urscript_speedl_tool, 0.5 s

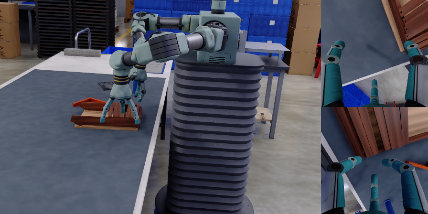R -106 563 1764, -16 99 0, -69 -11 72, 52, tips 0 -42 148, 25 14 147, -26 15 147. L -140 557 1445, 1 100 0, 1 0 100, 142, tips 0 82 147, 71 -41 147, -71 -41 146. Base. Camera 652, 2 33 94, 100 -5 0

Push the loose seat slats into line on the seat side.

speedl(in_tool([0.004, -0.021, 0.002, -0.06, 0.04, -0.28]), a=5) # right
rq_move(92) # right
set_thumb([0.000, -0.040, 0.003]) # right
set_index([0.065, 0.038, 0.011]) # right
set_middle([-0.063, 0.036, 0.011]) # right
speedl(in_tool([0.000, 0.000, 0.000, 0.00, 0.00, 0.00]), a=5) # left
rq_move(0) # left
set_thumb([0.000, 0.000, 0.000]) # left
set_index([0.000, 0.000, 0.000]) # left
set_middle([0.000, 0.000, 0.000]) # left
set_base([0.000, 0.000, 0.000])
